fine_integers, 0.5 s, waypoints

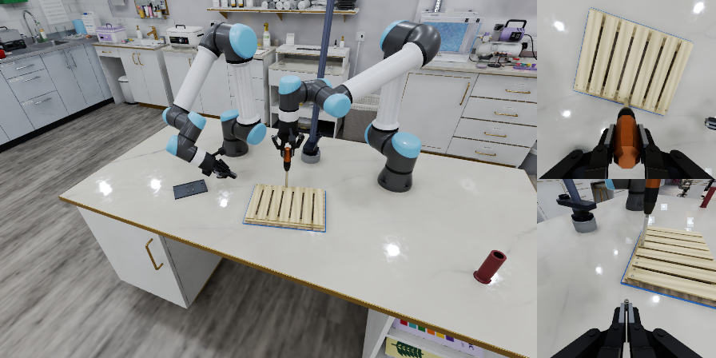R 374 -262 84, -39 68 -63, 87 50 1, 2. L 301 -26 210, 1 -1 -100, 50 -87 1, 29. Camera 1223 292 805, -73 -32 -60, -39 92 -3
37358,-26232,8355,-11523,-20025,-5591,171,30125,-2633,20979,30237,8051,104,2879

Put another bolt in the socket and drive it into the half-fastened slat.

37352,-26234,8357,-11524,-20025,-5590,0,30106,-2619,20626,30213,8040,102,1000
